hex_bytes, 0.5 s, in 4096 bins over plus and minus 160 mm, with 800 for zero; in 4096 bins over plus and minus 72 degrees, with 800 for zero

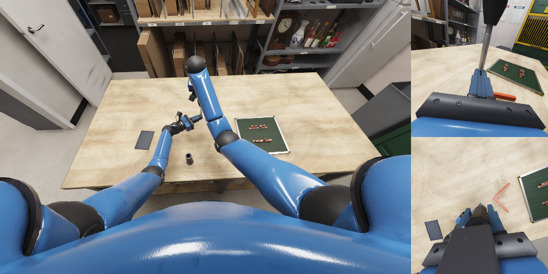R -28 523 581, 4 94 33, 99 0 -11, 37. L -34 692 570, 83 7 55, 55 0 -83, 2. Base. Camera 829, 0 86 52, 100 0 0

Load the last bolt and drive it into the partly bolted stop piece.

7FC80481E800800800B5E800800800800800800FFF800800800
